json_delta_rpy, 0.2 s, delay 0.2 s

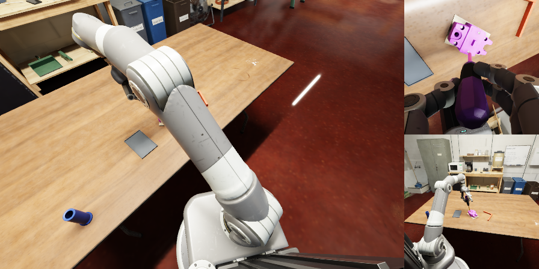R 590 260 216, -11 -43 -90, 28 -88 39, 21, tips 0 -25 174, 30 11 175, 0 20 177, -30 95 176. Base. Camera 11 143 707, 56 -11 -82, -19 -98 0

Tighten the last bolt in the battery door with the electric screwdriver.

{"arm": {"position": {"x": 18.5, "y": -20.2, "z": 5.9}, "rotation": {"roll": 8.3, "pitch": -0.9, "yaw": 0.0}, "grip": 0.04}}
